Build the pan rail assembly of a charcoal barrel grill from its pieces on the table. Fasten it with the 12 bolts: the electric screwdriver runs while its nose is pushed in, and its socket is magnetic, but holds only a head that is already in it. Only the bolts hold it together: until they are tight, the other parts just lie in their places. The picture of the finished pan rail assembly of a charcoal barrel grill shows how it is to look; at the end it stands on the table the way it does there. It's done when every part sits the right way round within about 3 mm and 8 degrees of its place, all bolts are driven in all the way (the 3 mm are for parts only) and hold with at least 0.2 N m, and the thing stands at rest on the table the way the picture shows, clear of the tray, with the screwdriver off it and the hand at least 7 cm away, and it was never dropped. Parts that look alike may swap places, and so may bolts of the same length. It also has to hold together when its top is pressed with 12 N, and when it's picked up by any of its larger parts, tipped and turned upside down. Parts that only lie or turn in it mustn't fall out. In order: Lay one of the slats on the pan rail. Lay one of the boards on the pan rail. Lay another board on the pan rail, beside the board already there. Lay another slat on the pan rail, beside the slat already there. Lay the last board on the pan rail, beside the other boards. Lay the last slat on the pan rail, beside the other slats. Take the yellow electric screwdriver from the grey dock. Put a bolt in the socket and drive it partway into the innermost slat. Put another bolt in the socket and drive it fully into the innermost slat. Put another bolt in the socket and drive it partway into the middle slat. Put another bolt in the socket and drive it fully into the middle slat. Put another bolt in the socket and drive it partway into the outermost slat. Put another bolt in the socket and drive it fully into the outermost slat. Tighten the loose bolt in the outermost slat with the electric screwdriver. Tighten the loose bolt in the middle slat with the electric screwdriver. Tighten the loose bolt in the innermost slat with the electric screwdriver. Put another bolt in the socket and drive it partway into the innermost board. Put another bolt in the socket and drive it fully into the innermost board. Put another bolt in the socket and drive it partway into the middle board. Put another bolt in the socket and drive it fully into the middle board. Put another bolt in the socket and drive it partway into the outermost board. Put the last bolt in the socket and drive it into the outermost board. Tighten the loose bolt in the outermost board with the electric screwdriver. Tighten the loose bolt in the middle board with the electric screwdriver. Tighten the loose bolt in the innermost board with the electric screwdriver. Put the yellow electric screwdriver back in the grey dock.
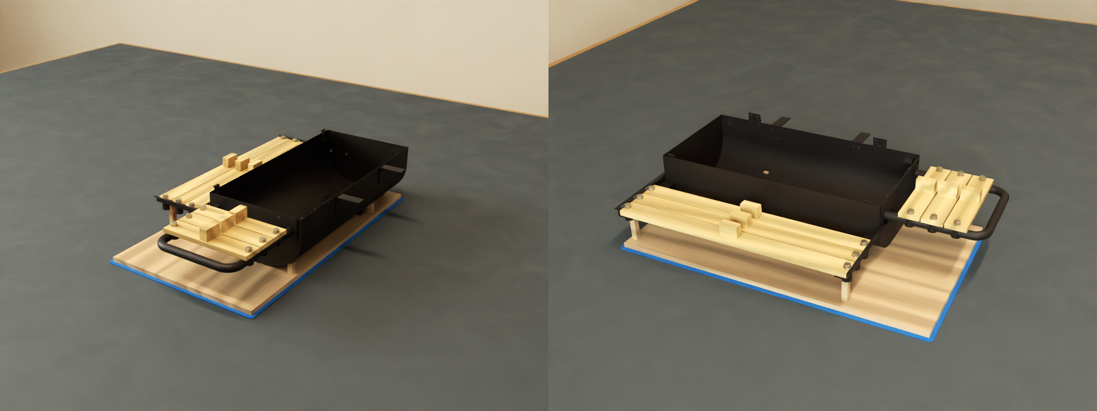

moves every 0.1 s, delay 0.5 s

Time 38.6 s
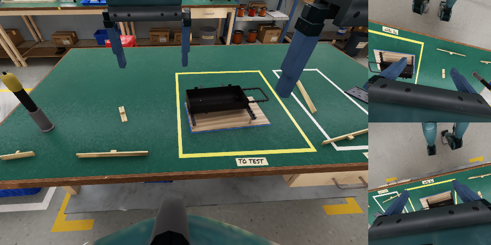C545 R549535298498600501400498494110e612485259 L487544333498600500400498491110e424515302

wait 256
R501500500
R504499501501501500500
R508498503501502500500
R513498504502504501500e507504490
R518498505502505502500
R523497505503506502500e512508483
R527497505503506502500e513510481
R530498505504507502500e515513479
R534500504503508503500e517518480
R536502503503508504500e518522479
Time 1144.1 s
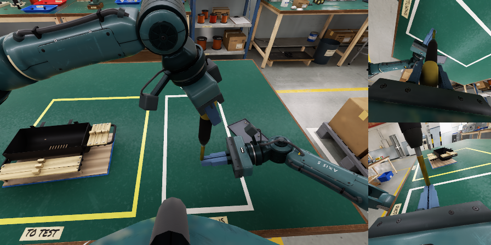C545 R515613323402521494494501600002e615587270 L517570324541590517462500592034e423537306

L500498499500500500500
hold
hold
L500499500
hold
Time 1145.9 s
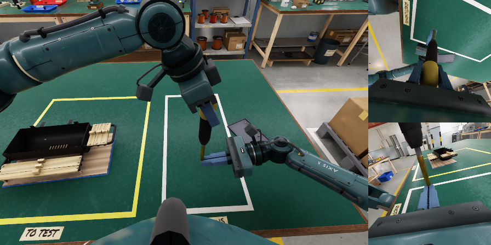C545 R515613323402521494494501600002e615587269 L517570324543590509480500598034e423539306

hold
R502499500 L498495500
R507499500 L496488500
R513500501498501499500 L485486500500497500500
R519501504494502497500 L468491500500492501500e472493490
R522501508489503493500 L453496500499488501500
R521502512483504490500 L447498500499487502500
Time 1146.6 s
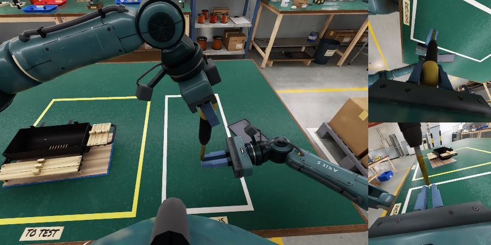C545 R515613323403522494494501600012e615587270 L517570324543590509480500598034e423539306

R518504513478506487500 L447499499499487502500
R518503514477507486500 L448499499499487502500
R518502513477507486500 L447500500499487502500e461499470
R519503514477508486500e502484515 L446500501499487502500
R519503514477509485500 L447499501499488501500
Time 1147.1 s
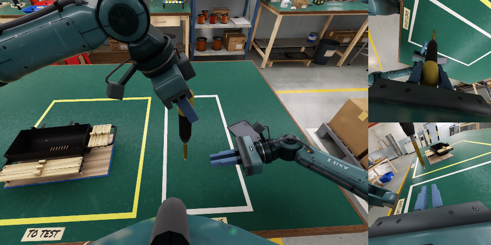C545 R524615325404528494498513599012e618584269 L503567323541590514468500595034e413538302

R519502514478510485500 L448499500500487501500
R518505513479511485500 L447503499499487502500
R519503515480512485500 L447499500500487501500
R520502514480513484500 L447498500500487501500
R520503513481514484500 L447498500500487501500
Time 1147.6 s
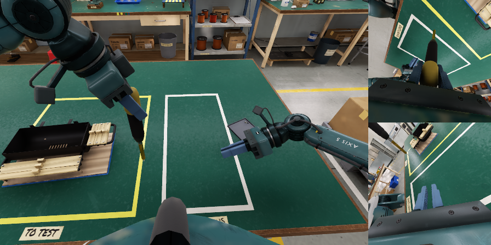C546 R533616333413548490518550585012e621575276 L475566323534592521447500585034e392537287

R520503514482515484500 L448499500500487501500
R520503515483516484500 L448499501500487500500
R519502515483517484500 L448500500500487500500
R519502514484517483500 L448500500501487500500
R519502514485518483500 L448500500501487500500
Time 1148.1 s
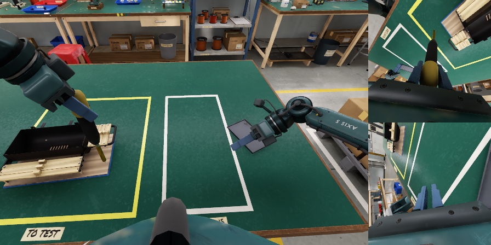C545 R543618341427566485550567555012e619568283 L447567322527592528429499570034e377539266

R520502514487518483500 L448500499501487500500
R520502514488519483500 L447500499501487500500
R520502513489520483500 L447498500502487500500
R520502514490520484500 L447497500502487499500
R520502514490520484500 L447498499501486499500
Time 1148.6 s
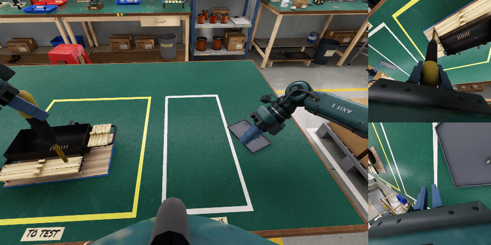C545 R553620349444581482579559517012e616563289 L420567322520592535414499552034e370539246

R521502514491521483500 L447499499501486500500
R520501514492521483500 L447500498502487500500
R517502513494519484500 L452501498502488500500
R514503510495515487500 L460503497501490500500
R510508507496511491500 L473509499501493500500
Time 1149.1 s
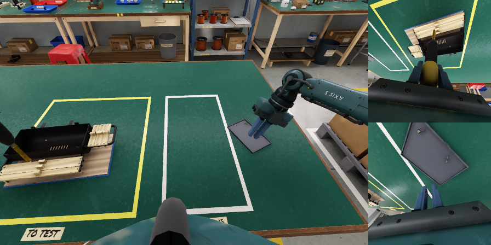C545 R563621356463591481592532476012e612559296 L393567321512591541405499530034e369539231

R506514504498506495500 L487516499
R503517501 L496520500500499500500e500504497
R501514500e497504501 L499518500
R500509499500500500500 L499512500e500502499
R500503500 L500505499
